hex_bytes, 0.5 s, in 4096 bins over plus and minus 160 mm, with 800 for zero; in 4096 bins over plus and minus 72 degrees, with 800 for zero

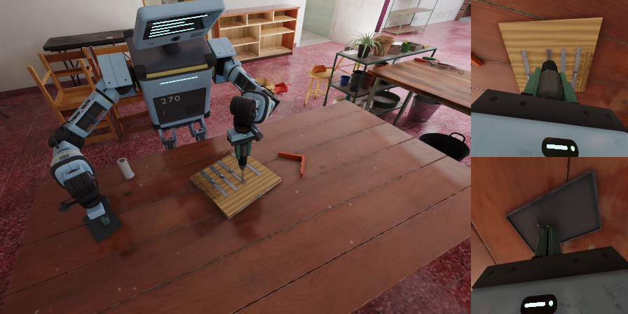R -526 751 495, 0 100 0, -57 0 82, 2. L 14 582 681, -1 100 -1, -91 -1 -41, 34. Base. Camera 766, -2 66 75, 100 3 0

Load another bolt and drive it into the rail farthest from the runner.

7D081169C8067EA7C8FFF7F08276C47EB7FB806FFF800800800
